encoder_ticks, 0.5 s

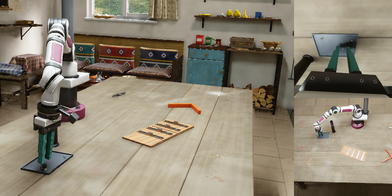R joints 65 62 62 -27 70 105, 192 -474 790, -13 1 -99, -9 -100 0, 23. Camera 752 -1339 1242, -26 93 -25, 96 28 4
2785,2754,2757,1740,2849,3246,23

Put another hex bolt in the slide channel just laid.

2786,2768,2741,1740,2856,3272,10
